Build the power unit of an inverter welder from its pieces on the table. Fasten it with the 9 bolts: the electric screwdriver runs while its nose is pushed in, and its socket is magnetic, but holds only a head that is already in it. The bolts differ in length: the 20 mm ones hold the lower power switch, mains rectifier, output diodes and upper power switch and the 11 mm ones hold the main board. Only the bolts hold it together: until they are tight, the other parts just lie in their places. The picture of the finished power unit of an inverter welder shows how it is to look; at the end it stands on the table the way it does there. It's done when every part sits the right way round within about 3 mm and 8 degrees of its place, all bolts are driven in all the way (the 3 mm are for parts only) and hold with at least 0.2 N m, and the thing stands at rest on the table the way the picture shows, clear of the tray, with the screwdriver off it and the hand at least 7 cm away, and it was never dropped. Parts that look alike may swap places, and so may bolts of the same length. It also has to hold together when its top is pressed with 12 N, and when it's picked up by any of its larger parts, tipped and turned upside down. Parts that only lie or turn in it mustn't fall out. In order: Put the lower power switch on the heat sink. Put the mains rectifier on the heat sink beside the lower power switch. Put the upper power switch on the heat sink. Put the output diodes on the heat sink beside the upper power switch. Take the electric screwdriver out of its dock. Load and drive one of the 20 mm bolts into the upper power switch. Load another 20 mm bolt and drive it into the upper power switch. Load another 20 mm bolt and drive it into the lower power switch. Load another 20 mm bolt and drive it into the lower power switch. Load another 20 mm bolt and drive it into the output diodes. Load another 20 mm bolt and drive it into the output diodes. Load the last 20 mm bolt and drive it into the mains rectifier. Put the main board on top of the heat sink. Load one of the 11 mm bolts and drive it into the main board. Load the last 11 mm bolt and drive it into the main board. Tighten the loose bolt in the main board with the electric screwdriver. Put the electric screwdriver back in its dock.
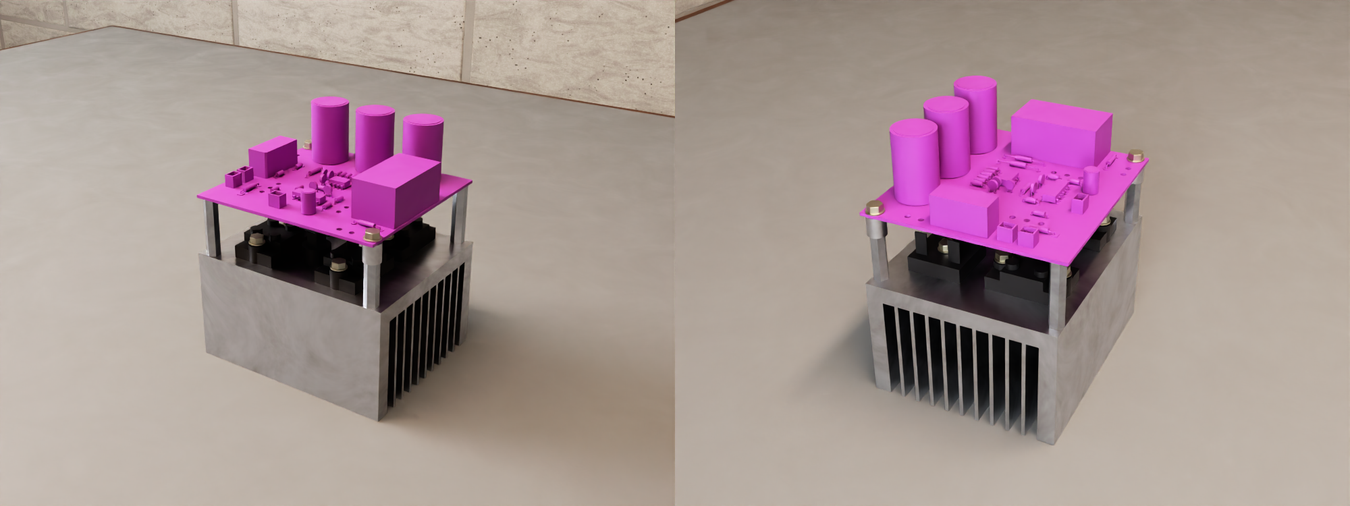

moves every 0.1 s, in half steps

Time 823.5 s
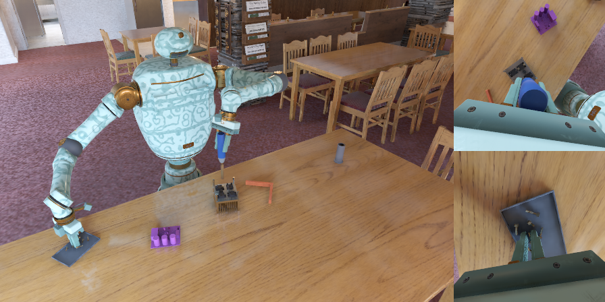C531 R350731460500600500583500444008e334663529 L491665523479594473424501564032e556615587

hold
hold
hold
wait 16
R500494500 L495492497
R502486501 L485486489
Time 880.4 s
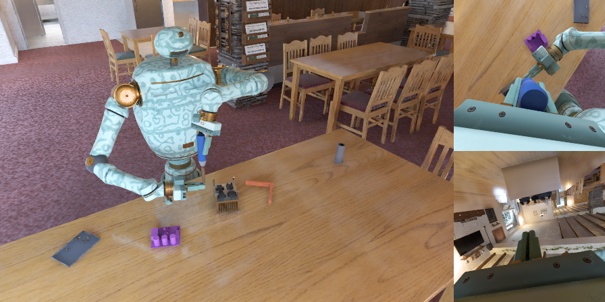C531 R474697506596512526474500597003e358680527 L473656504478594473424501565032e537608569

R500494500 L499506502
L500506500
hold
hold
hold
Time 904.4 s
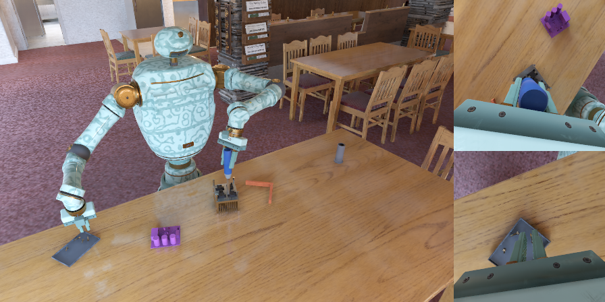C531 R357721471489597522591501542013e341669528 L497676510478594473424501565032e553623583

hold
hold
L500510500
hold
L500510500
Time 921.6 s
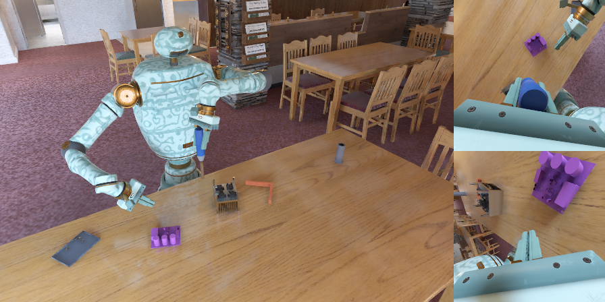C531 R424706490559574534446567449003e340662523 L472649503479594473424501565032e535607568

R559484518543562506500
R558484519547558506500
R556482518553554505500
R555482520557550505500
R555482520562546505500
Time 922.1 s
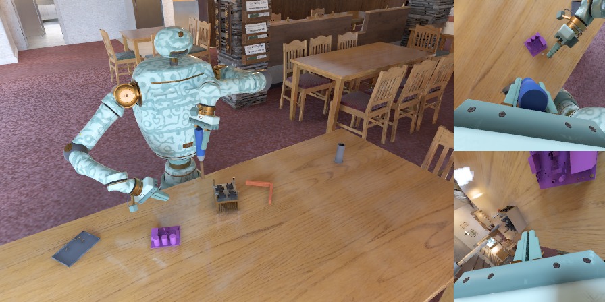C531 R438702495571562533431571514003e342664522 L472649503479594473424501565032e535607568

R557480521563544506500
R557482521562544505500
R557482521562544505500
R557482521563544504500
R556482518563544504500
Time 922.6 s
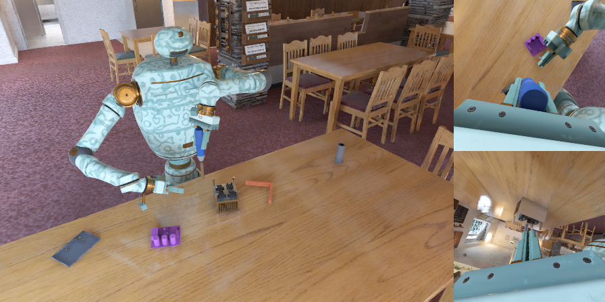C531 R453698500582546534446542573003e347667521 L472649503479594473424501565032e535607568

R557484517562544505500e515520506
R556484516557542505500
R555488517549536503500
R555492517536526502500
R551500515522516501500
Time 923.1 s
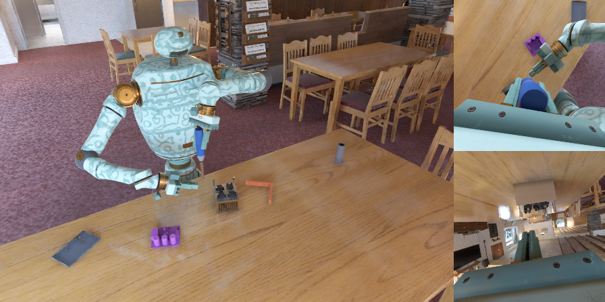C531 R468695504590536525472503596003e352672521 L472649503479594473424501565032e535607568

R541504512511508502500
R529504510
R516502505
hold
hold
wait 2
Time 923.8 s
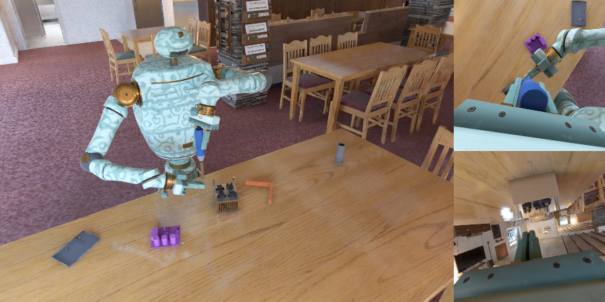C531 R473696505590535524474500597003e357674520 L472649503478594473424501565032e535607568

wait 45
L499498502
L501504503
L502510504
L504514505
L503516506
L501518505
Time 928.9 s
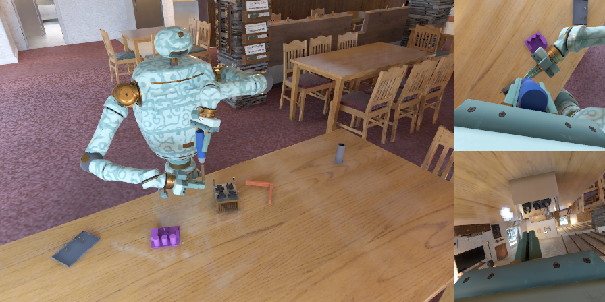C531 R473696505590535524474500597003e357674520 L472652503478594473424501564032e536609568

R499498502 L501516503
L499512502
L499508502
L502510501
L502510501
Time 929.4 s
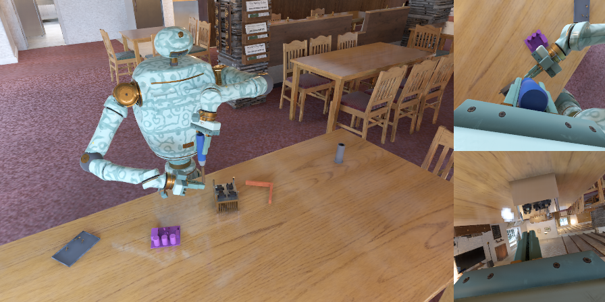C531 R473697505590536524474500597003e357674520 L472656504478594473424501565032e537611568

L500510500
hold
hold
hold
hold
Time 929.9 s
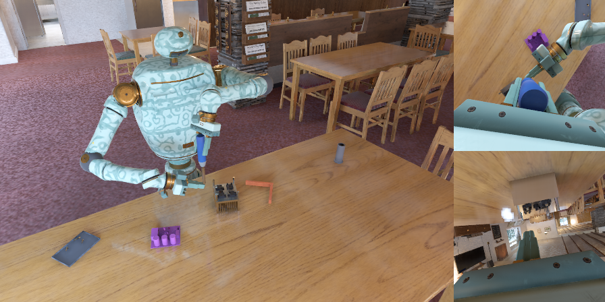C531 R473697505590536524474500597000e357674520 L473656504479594474424501565032e536611568

L499502502
L499498502
R500494500 L497494501
hold
hold
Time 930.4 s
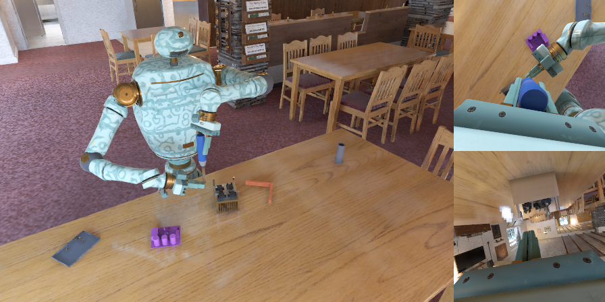C531 R473696505590536524474500597001e357674520 L473656504479594473424502565032e536610568

hold
hold
L499498502
hold
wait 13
R501500503500500500514
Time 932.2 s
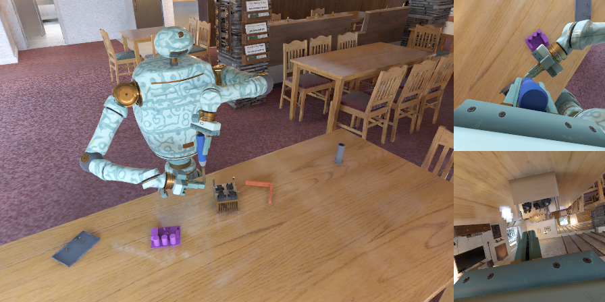C531 R473696505590536524474500597005e357674520 L473656504479594473424501565032e536611568

R501500503500500500510
hold
hold
R496498500 L501496503
R490494497 L503494502
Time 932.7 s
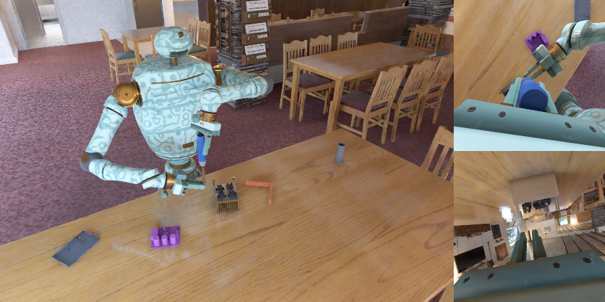C531 R473696505590536524474500597013e357674520 L473656504478594473424501565032e537611568

R480490495 L511492504
R467488493 L524494507
R455488490499500502500 L536496509
R443490486497500505500 L549500512
R430500481494498510500 L557504514
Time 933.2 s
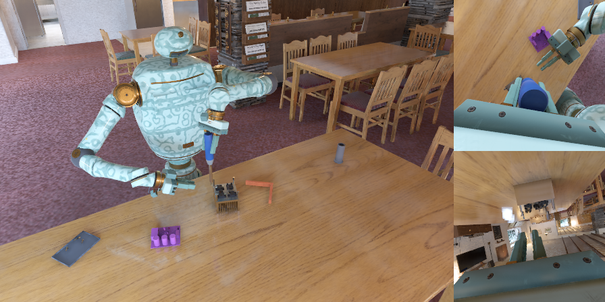C531 R462694502589538523475501597013e349669521 L481656505478594473424501565032e542611572

R419510476490496517500 L557506517
R412520473487494523500 L557506517
R408524472486494524500 L558506515
R404528470485494526500 L558506515
R404528470485494526500 L558508515
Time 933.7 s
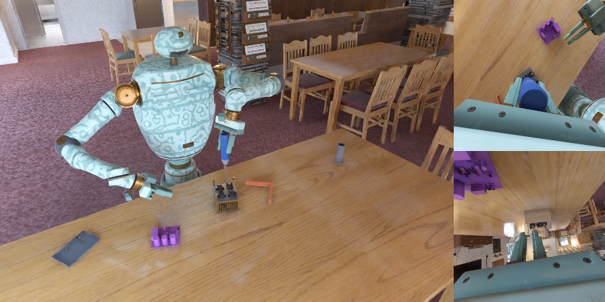C531 R438699495578558521469506595013e336655521 L497658509478594473424501565032e551615581

R402526469484494528500 L552510514
R402526469484494528500 L541514512
R402528469487494527500 L527518509
R402528469487494527500 L516526505
R401528468487492527500 L508530502
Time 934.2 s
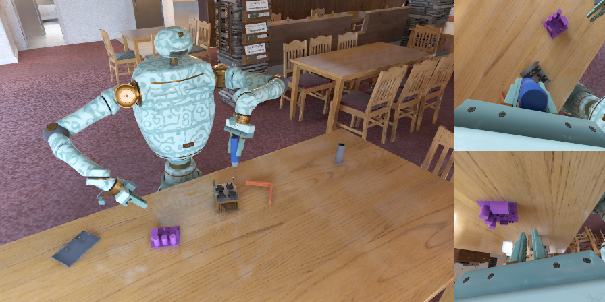C531 R413706486561578516463511592013e328642523 L505664511478594473424501565032e556619586

R400526470487492527500 L501530503
R400526470489492528500 L499522502
R401524468488492530500 L499514502
R402524469488492530500 L502508501
R401524471489492528500
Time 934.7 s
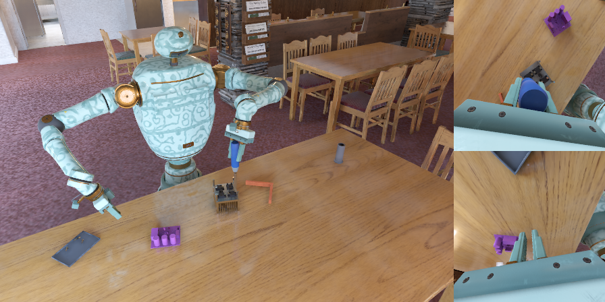C531 R387713478539592510453510588013e325634524 L505669511479594473424501565032e556622587

R400524470489492528500 L499498502
R398524469489492528500
R399524467490492529500
R401524468490490529500
R404522470491490527500
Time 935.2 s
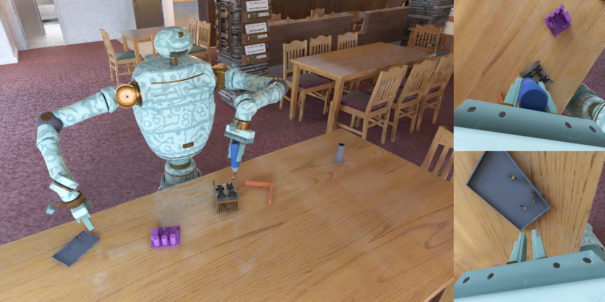C531 R361719470515599504444505583013e324632525 L505669511478594473424501565032e556623587

R411520474492492526500
R427516479493494521500
R451510485494496515500
R473506491495498509500
R489502496
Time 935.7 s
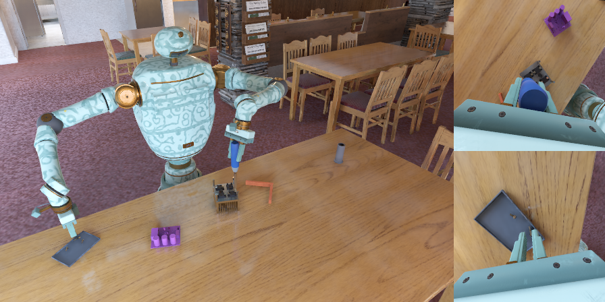C531 R347723465501600500441501580013e324633525 L505669511478594473424501565032e556623587

R496500500499500502500
hold
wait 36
L499498502
L500500500
L500504500
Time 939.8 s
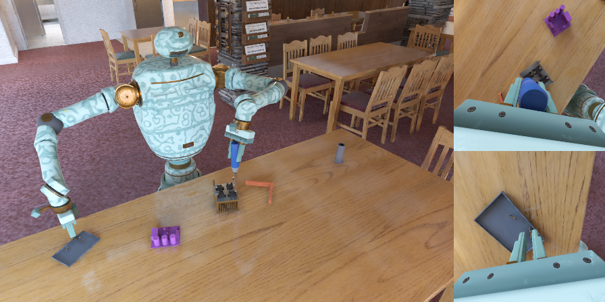C531 R347723465500600499441501580013e324633525 L505669511479594473424501565032e556623587

L499506502
L497506501
L499508502
L499508502
L501508503
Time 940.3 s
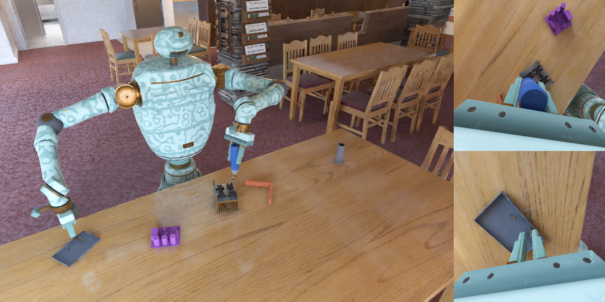C531 R347723465500600499441501580013e324633525 L505672511478594473424501565032e556624587

L500508500
L500508500
L499508502
L501506503
L499496502
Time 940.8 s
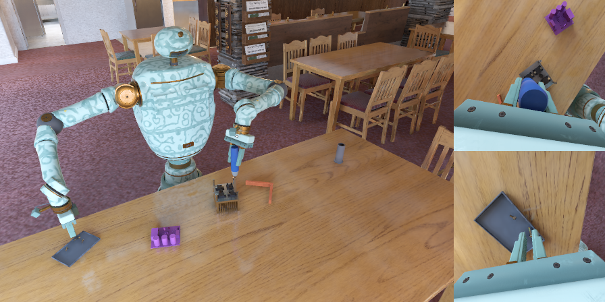C531 R346723465500600499441501580013e324633525 L505674511478594473424501565032e556626587

L500498500
L500498500
hold
hold
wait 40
L499504502
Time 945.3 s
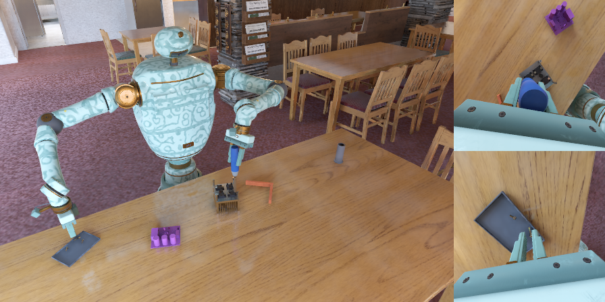C531 R347723465500600499441501580013e324633525 L505674511478594473424501565032e556626587

L499506502
L501510503
L502510501
hold
L500508500
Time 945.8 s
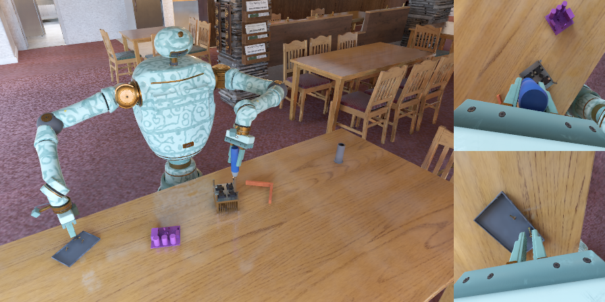C531 R346723465500600499441501580013e324633525 L505675511478594473424501565032e556626587

L500510500500500500500
hold
hold
L500508500
L500510500
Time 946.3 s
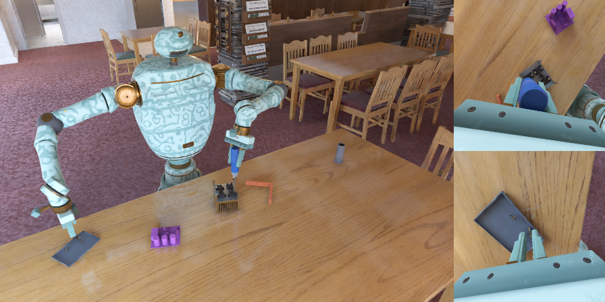C531 R347723465500600499441501580013e324633525 L505675511478594473424501564032e556626587

hold
hold
L500510500
hold
hold
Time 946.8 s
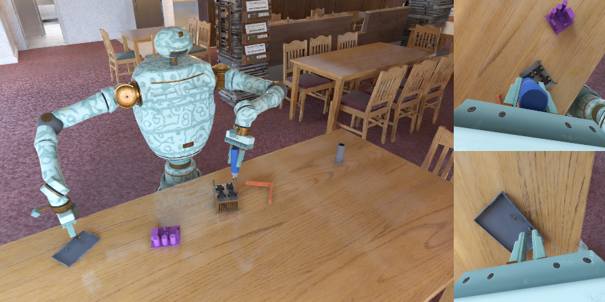C531 R346723465500600499441501580013e324633525 L505675511478594473424501564032e556627587

L500510500
hold
hold
L500510500
hold
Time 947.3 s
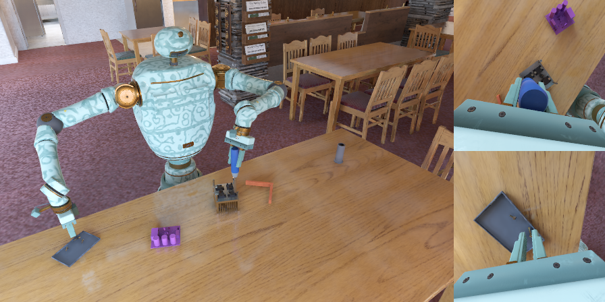C531 R346723465500600499441501580013e324633525 L505676511478594473424501564032e556627587

L500510500
hold
L500510500
hold
L499510502
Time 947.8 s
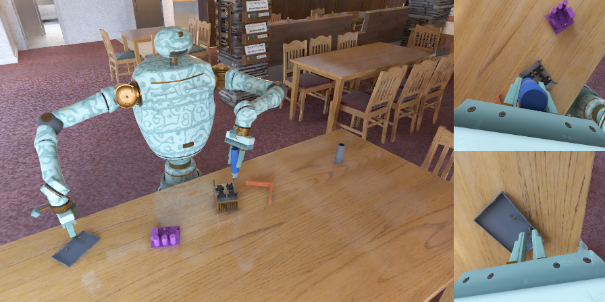C531 R346723465500600499441501580013e324633525 L505676511478594473424501564032e556627587

hold
L500510500
L500510500
L500510500
hold
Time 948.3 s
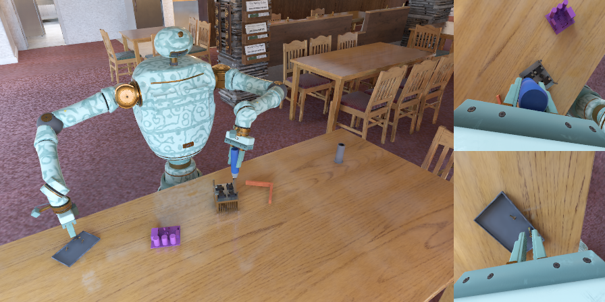C531 R346723465500600499441501580013e324633525 L505676511478594473424501565032e556627587

L500510500
hold
L500512500
hold
hold
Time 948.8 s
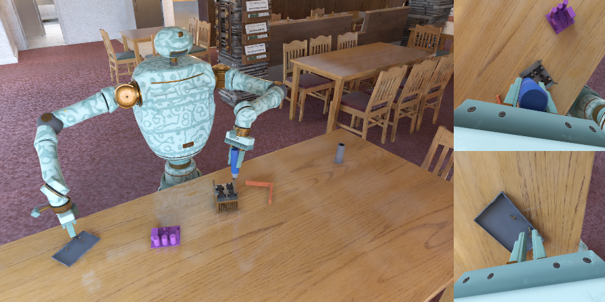C531 R346722465500600499441501580013e324633525 L505676511478594473424501564032e556627587

L500510500
hold
L500510500
hold
L500512500
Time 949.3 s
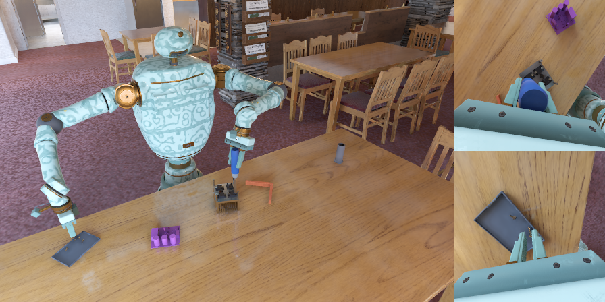C531 R347722465500600499441501580013e324633525 L505677511479594473423501564032e556627587

hold
hold
hold
hold
hold
Le499522502
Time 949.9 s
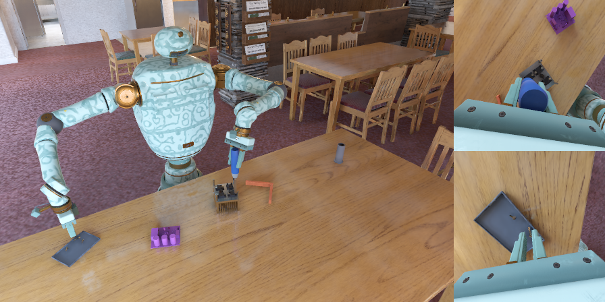C531 R346722465500600499441501580013e324633525 L505677511478594473424501564032e556627587

hold
hold
hold
hold
hold
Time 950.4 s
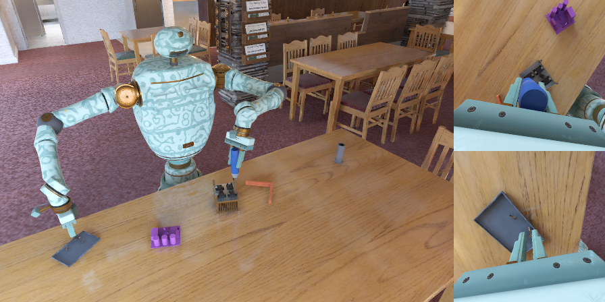C531 R346722465500600499441501580013e324633525 L505677511478594473424501564032e556629587

hold
hold
hold
hold
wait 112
R502502501 L499506502
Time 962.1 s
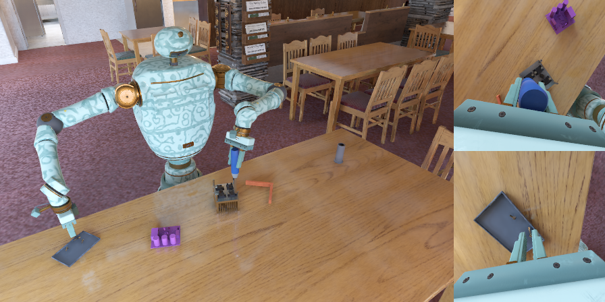C531 R346722465500600499441501580013e324633525 L505677511478594473424501565032e556629587

R505506503 L499500502
R510512506 L500486500
R513516510 L500470500
R513518510 L497456501
R508520509 L497448501
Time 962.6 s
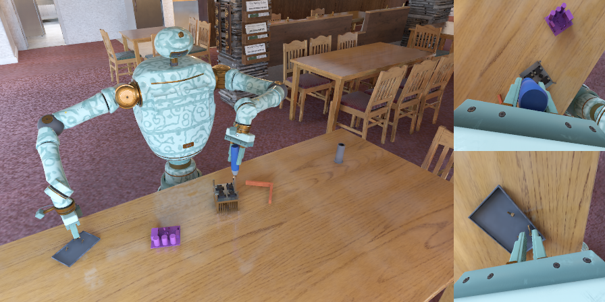C531 R349726467500600499441501580013e324635525 L505671511478594473424501564032e556626587

R505518507 L499458502
R502516504 L500470500
R502510501 L502482501
R500508500
hold
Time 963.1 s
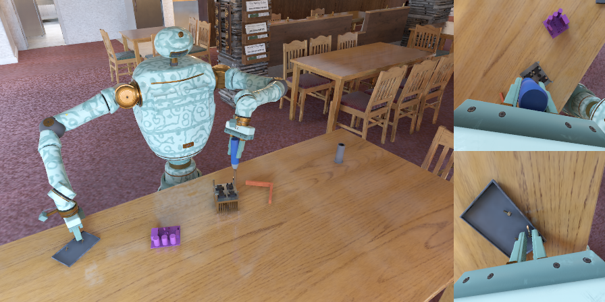C531 R350730467500600499441501580013e325637525 L505665511478594473424501565032e556622586

L499498502
R500498500500500500495
hold
hold
hold
R501500503500500500497
